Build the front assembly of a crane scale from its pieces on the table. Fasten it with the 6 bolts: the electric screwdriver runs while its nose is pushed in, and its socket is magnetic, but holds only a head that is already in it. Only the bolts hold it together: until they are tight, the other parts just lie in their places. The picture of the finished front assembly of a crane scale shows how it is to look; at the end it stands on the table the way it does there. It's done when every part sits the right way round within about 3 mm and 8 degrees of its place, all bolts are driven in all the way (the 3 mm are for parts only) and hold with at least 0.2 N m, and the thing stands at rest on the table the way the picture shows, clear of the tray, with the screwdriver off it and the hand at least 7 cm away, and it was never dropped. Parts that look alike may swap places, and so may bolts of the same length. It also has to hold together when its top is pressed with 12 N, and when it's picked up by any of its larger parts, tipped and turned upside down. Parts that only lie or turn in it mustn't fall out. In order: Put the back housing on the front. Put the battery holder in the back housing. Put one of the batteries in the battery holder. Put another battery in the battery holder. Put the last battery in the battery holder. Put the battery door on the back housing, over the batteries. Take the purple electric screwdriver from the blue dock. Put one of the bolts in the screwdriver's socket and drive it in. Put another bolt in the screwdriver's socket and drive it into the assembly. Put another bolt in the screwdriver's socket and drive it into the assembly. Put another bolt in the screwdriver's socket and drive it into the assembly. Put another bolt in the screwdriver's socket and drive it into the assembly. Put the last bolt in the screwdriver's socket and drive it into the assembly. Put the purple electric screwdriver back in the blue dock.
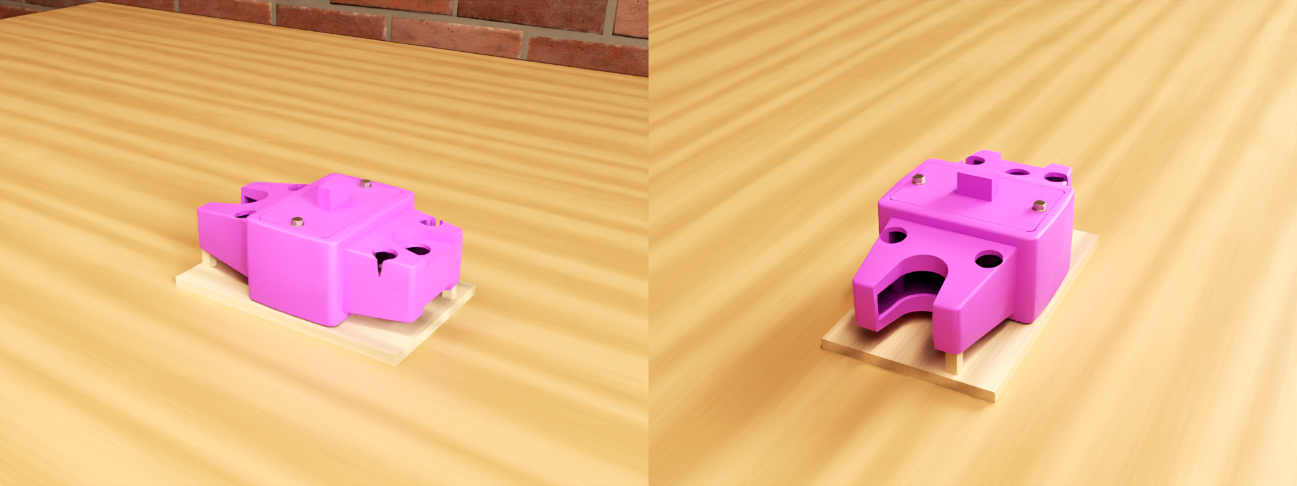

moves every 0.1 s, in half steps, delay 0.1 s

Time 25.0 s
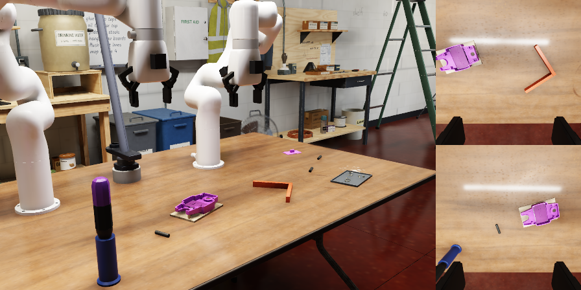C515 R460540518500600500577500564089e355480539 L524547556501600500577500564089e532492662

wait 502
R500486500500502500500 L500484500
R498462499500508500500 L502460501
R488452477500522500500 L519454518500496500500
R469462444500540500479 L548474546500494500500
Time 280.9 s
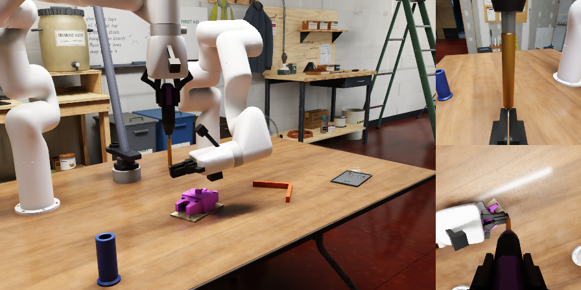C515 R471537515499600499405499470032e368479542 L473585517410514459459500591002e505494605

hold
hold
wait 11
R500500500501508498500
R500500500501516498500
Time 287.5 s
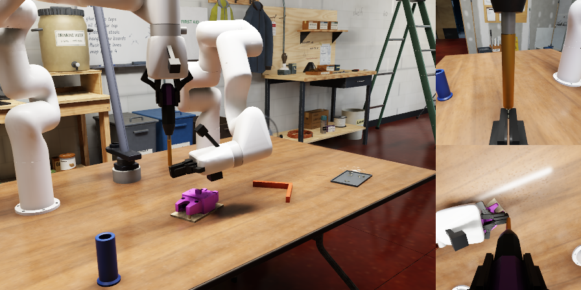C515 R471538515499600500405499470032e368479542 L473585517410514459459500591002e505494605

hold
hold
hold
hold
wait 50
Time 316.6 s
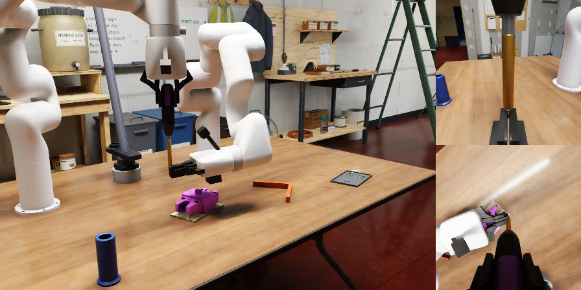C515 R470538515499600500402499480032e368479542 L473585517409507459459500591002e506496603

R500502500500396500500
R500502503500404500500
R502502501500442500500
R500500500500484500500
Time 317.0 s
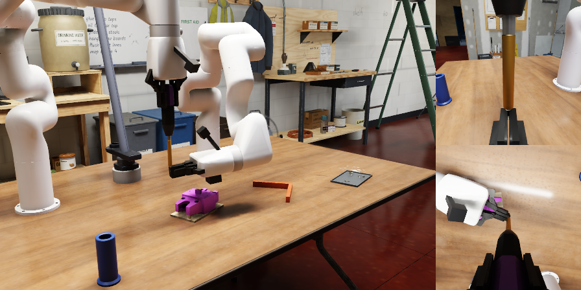C515 R471538516500600500438500421032e367479541 L473585517409507459459500591002e506496603

R500502500500504500500
hold
hold
hold
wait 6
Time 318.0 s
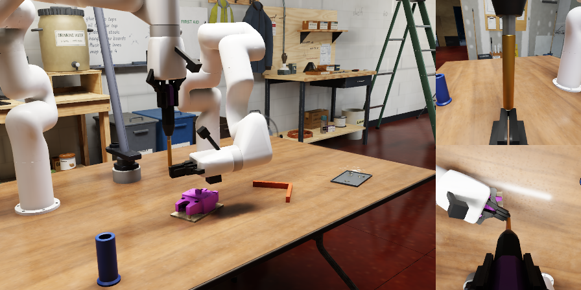C515 R471538516500600500439500421032e367479541 L473585517409507459459500591002e506496603

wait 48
R500500500
R501498498
R501494498
R501492498
R500486500
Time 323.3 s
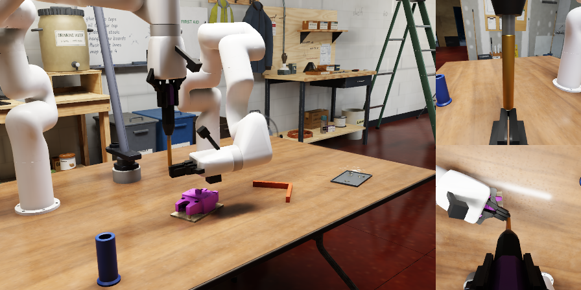C515 R471537516499600500438499421032e368479541 L473585517409507459459500591002e506496603

R500478500
R497472497501500496500
R487474494504500493500
R470478485509500484500
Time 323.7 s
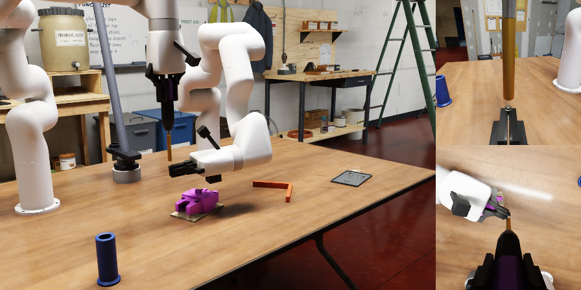C515 R470534515501600500438501421032e367479541 L473585517409507459459500591002e506496603

R453482475513500472500 L500502500
R435486468518502460500
R423496467520500454500
R420506464524500450500
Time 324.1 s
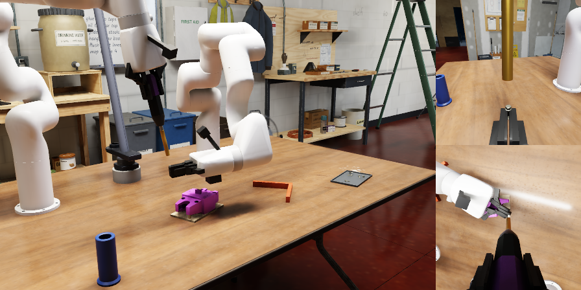C515 R460531510522597510441522422032e351481542 L473585517409507459459500591002e506496603

R419518463526500448500e363564507
R420526461525500445500
R431534467524500447500
R440540472522500453500
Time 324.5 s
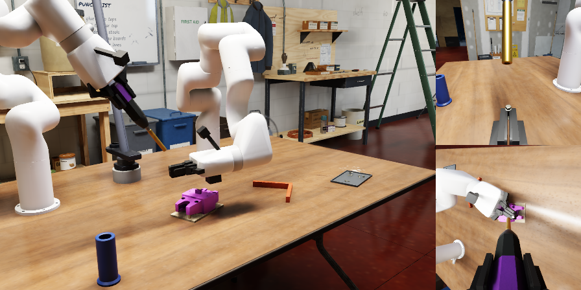C515 R444535503555579526455554429032e323493544 L473585517409507459459500591002e506496603

R447538476521500457500
R459534483516500466500
R473524488512502476500
R485512496506500487500
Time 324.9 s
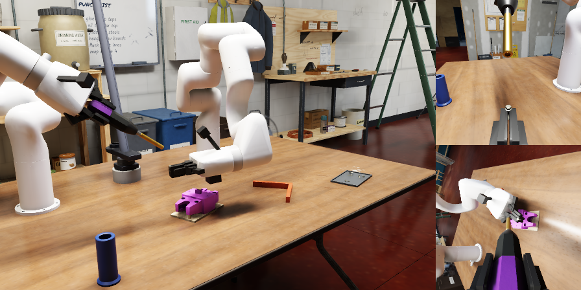C515 R434543499575557534473573437032e308507546 L473585517409507459459500591002e506496603

R493504496
hold
hold
hold
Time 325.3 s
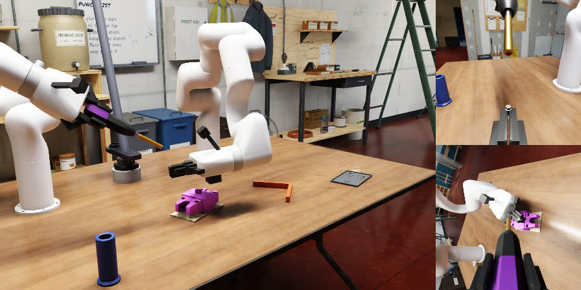C515 R433544498577554535476575438032e306510547 L473585517409507459459500591002e506496603

hold
hold
hold
hold
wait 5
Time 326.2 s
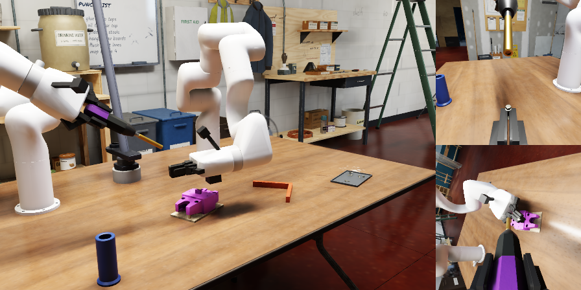C515 R433544498577554535476575438032e306509547 L473585517409507459459500591002e506496603

hold
hold
hold
hold
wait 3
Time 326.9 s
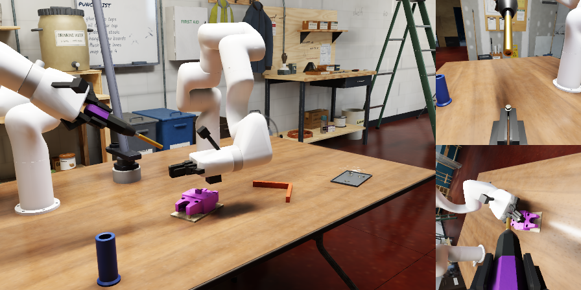C515 R433544498577554535476575438032e306509547 L473585517409507459459500591002e506496603

hold
hold
hold
hold
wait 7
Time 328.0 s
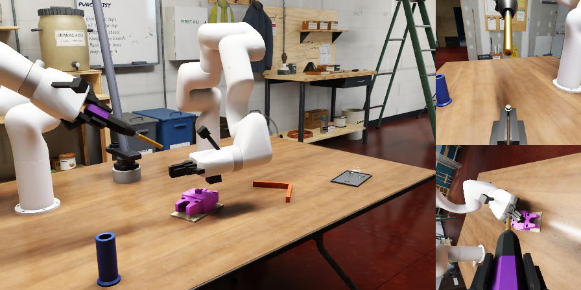C515 R433544498577554535476575438032e306509547 L473585517409507459459500591002e506496603

hold
hold
hold
hold
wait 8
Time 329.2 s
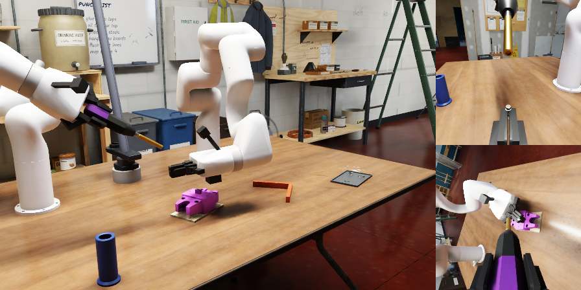C515 R433544498577554535476575438032e306509547 L473585517409507459459500591002e506496603

hold
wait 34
R502496501502502501500
R507490504502502507500
R515482507501506517500
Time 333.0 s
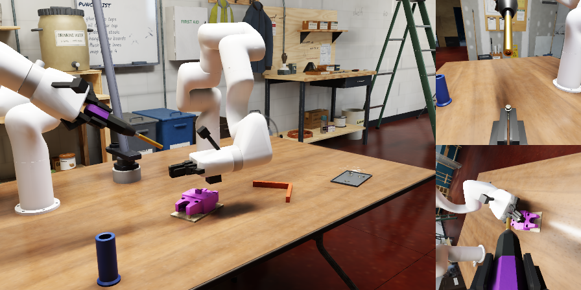C515 R433544498577554535475575439032e306509547 L473585517409507459459500591002e506496603

R523472509502510525500
R534464513501514535500
R544458519502518544500
R550458527500522550500
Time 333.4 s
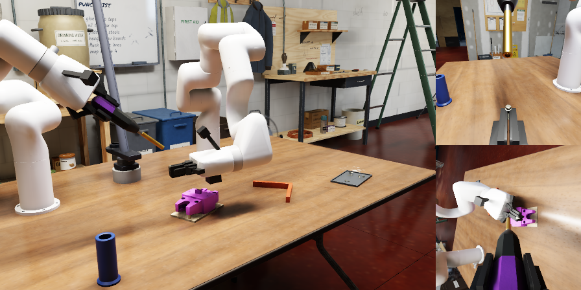C515 R437539500568566531458570442032e313502548 L473585517409507459459500591002e506496603

R558462531498526551500
R564472533496530551500
R571480537494532553500
R570490535491532550500
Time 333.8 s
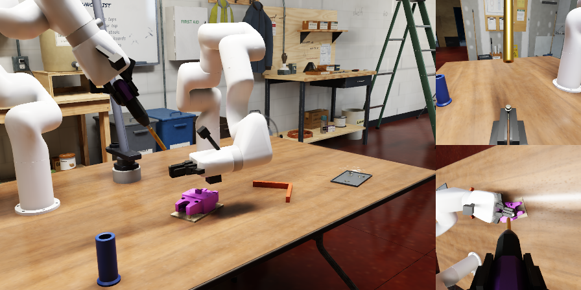C515 R449532506544588520426548452032e331488549 L473585517409507459459500591002e506496603

R568498531490532546500
R562506526489528541500
R557510522489524535500
R545510518491520526500
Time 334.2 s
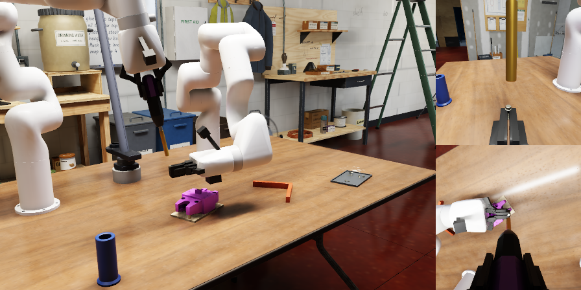C515 R463532513515599507406516469032e354480546 L473585517409507459459500591002e506496603

R534510513493514518500
R520504504495508509500
R509502502
hold
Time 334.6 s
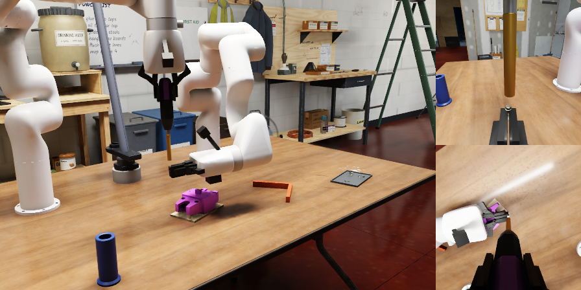C515 R470534515501600501402501479032e367479543 L473585517409507459459500591002e506496603

R498496499500500500500
hold
hold
R500498500
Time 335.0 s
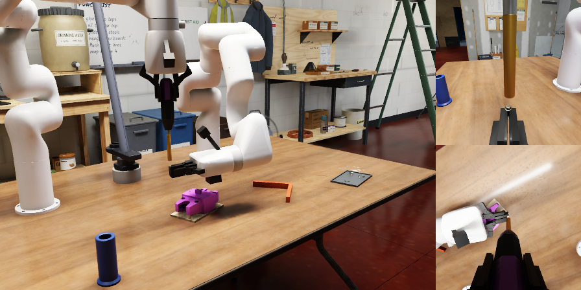C515 R470534515500600500402500479032e368479543 L473585517409507459459500591002e506496603

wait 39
R500502500500504500500
R501508498500508500500
R498512499500510500500
R498510499500510500500 L500498500
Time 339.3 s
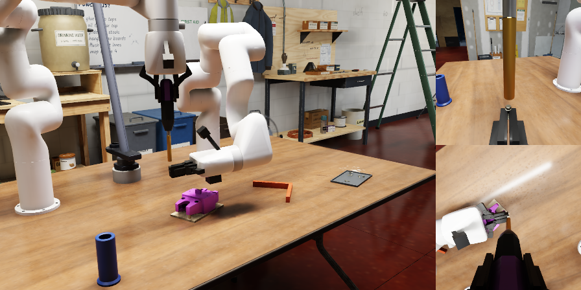C515 R470535515500600500402500482032e368479543 L473585517409507459459500591002e506496603

R498508499500508500500
R500506500
R501504498
R502502501 L500500500
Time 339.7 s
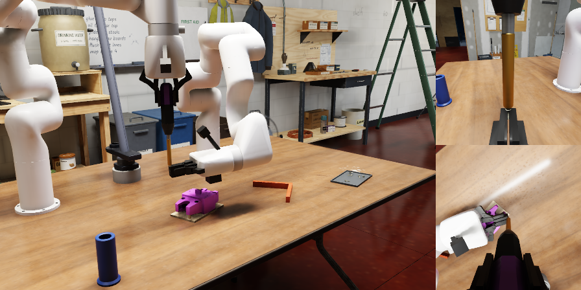C515 R470537515500600500401500487032e367479543 L473585517409507459459500591002e506496603

R502502501500492500500
R500502500500486500500
R500500500500500500500
R498500499500522500500
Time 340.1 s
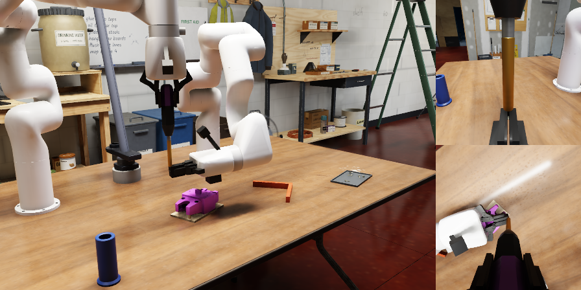C515 R470538515500600500402500482032e368479543 L473585517409507459459500591002e506496603

R497500500500518500500
R497498500500498500500
R500500500499490502500
R500500500
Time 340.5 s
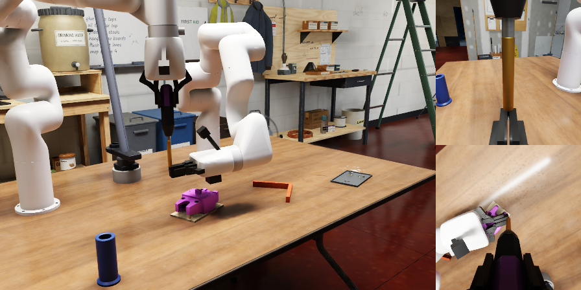C515 R470538515501600501401501489032e367479543 L473585517409507459459500591002e506496603

hold
R498498499500500500500
hold
hold
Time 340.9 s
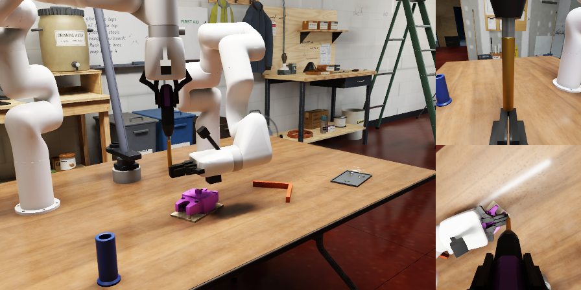C515 R470538515500600500401500487032e367479543 L473585517409507459459500591002e506496603

R500500500
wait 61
L500498500500500500505
L500500500500500500503
hold
L512500505
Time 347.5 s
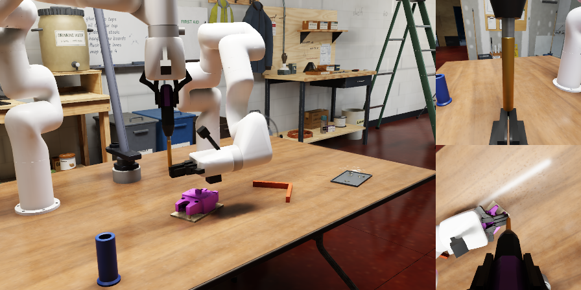C515 R470538515500600500401500487032e367479543 L473585517409507459459500591004e506496603

L531498513
L555502525505496491500
L569510540512488479500
R510504503 L571520550522480468500
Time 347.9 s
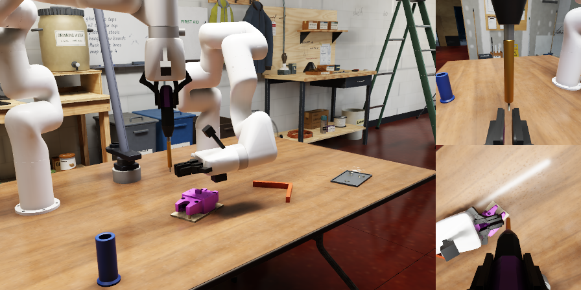C515 R470539515500600500401500487032e367479543 L478585519410509458458500591008e507495605

R528520508 L569530558525474461500
R548542515 L553542552522474461500
R563558519 L537556540519476469500
R563568522 L521558525512482479500
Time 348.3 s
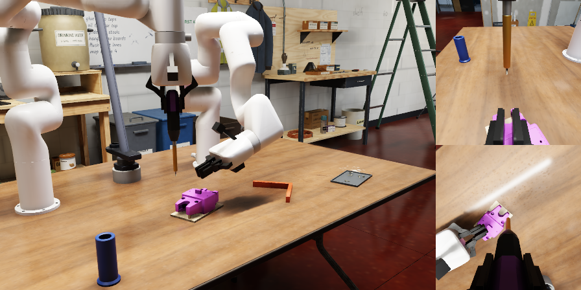C515 R475543516500600500401500487032e372479542 L492591530423537448443499582008e503486619

R556576521 L508550512
R535566514498500499500 L499532502503498497500
R518554507 L498522499
R505532504 L501506496
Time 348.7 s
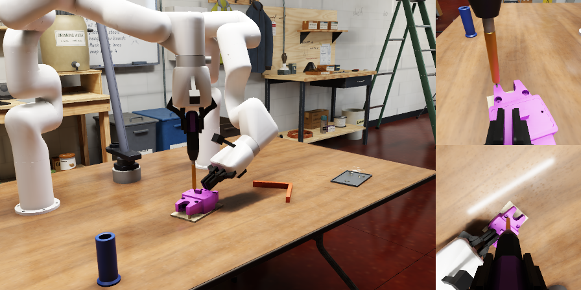C515 R486558520499600500401499487032e382481540 L494601533431546444437500578008e503486618

R501512498
hold
hold
R499498502
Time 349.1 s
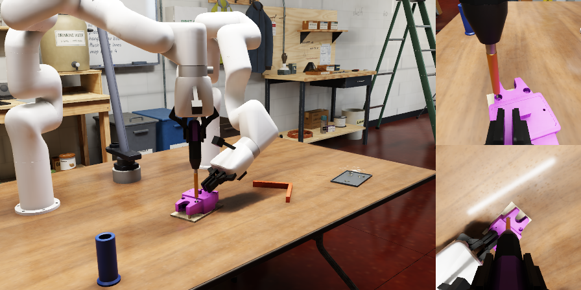C515 R487562520500600500401500487032e383481539 L495602533431547444437500578008e503487618

hold
hold
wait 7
L499502502
L500504503
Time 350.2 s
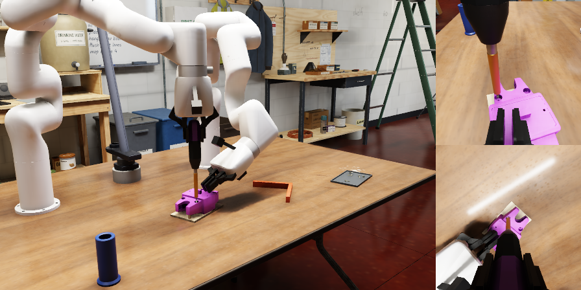C515 R487563521500600500401500487032e383481539 L495602533431547444437500578008e503487618

L500506503
L500504503
L500504503
L499506504
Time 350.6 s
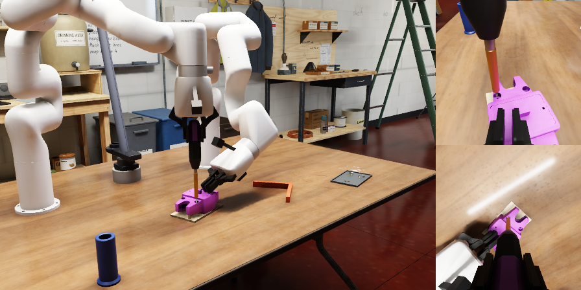C515 R487563521500600500401500487032e383481539 L495603533431547444437500578008e503487617

L499506504
L499508504
L498510506501500498500
L498514509
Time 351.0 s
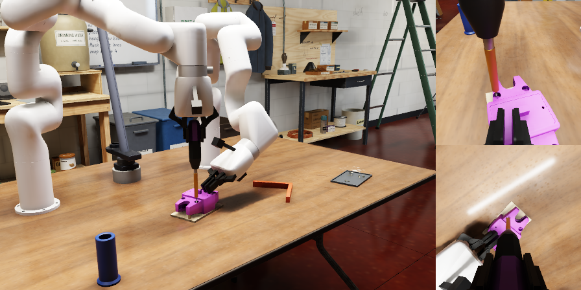C515 R487563521500600500401500487032e383481539 L495603533431546444437500578008e503487617

hold
hold
hold
hold
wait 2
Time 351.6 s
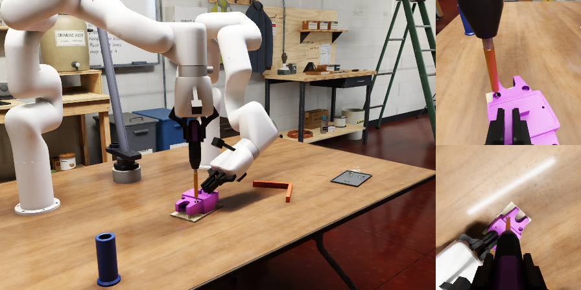C515 R487563521500600500401500487032e383481539 L495603533431546444437501578008e503487617

hold
hold
hold
hold
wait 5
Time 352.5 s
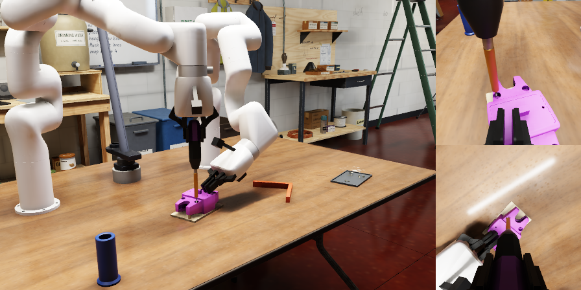C515 R487563521500600500401500487032e383481539 L495603533431546444437501578008e503487617

hold
hold
hold
hold
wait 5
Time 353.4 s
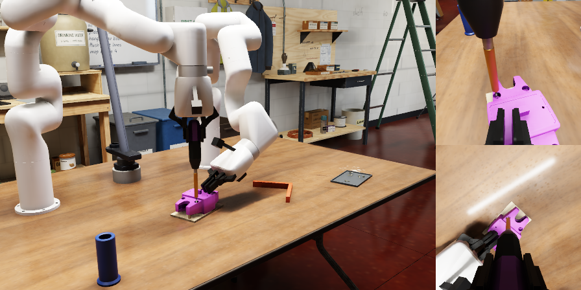C515 R487563521500600500401500487032e383481539 L495603533431546444437501578008e503487617

hold
hold
hold
hold
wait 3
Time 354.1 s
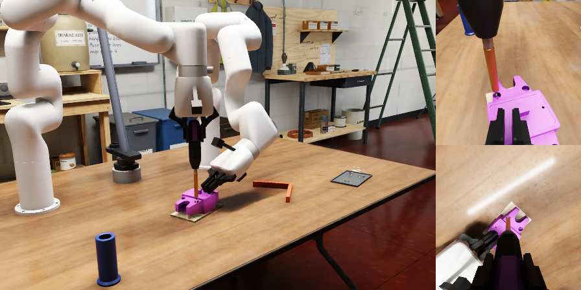C515 R487563521500600500401500487032e383481539 L495603533431546444437501578008e503487617

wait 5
L498516509
L498518509
hold
hold
hold
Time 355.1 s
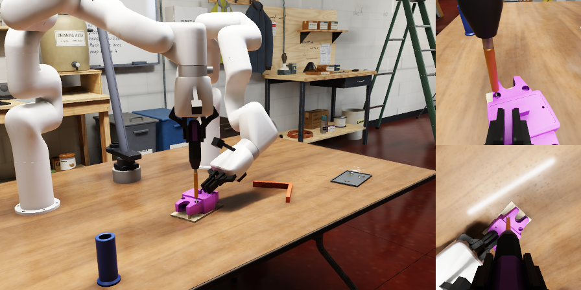C515 R487562521500600500401500487032e383481539 L495603533431545443437501578008e503487617

hold
hold
hold
hold
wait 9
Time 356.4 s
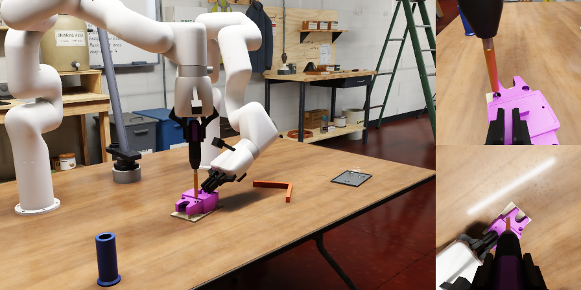C515 R487562521500600500401500487032e383481539 L495603533431545443437501578008e504487617

hold
hold
hold
hold
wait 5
